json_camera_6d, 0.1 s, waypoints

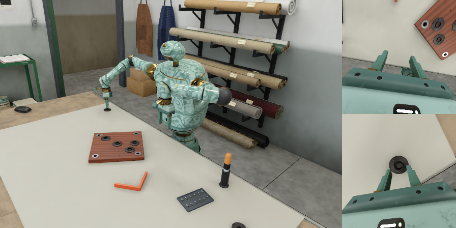R -515 -70 2081, -4 91 41, -20 -41 89, 41. L -35 53 1395, -4 91 41, -66 -33 68, 60. Base. Camera 863, 4 -91 -42
{"right": {"position": [-0.515, -0.070, 2.081], "rotation": [-0.980, 0.048, -0.195, -0.197, -0.411, 0.890], "gripper": 0.041}, "left": {"position": [-0.035, 0.053, 1.395], "rotation": [-0.752, 0.247, -0.611, -0.658, -0.334, 0.675], "gripper": 0.060}, "base": [0.000, 0.000, 0.000]}

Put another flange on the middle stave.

{"right": {"position": [-0.515, -0.061, 2.084], "rotation": [-0.988, 0.028, -0.154, -0.152, -0.412, 0.898], "gripper": 0.041}, "left": {"position": [-0.036, 0.053, 1.395], "rotation": [-0.744, 0.256, -0.618, -0.668, -0.332, 0.666], "gripper": 0.060}, "base": [0.000, -0.001, 0.000]}
